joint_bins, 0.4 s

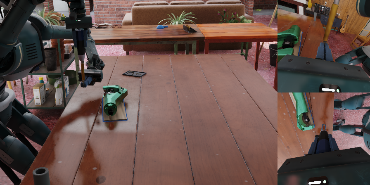R joints 142 14 -109 104 -42 79 -24, 330 -2 265, 0 -1 -100, -99 -17 0, 31. L joints 77 51 -110 115 2 33 -121, 330 6 77, -17 -98 -13, -98 17 1, 4. Torso joints 267. Base. Camera 631 -1541 591, -3 94 -34, 100 2 -2

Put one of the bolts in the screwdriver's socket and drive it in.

120 130 136 127 121 134 100 0 130 129 128 127 127 130 131 0 128 128 128 128
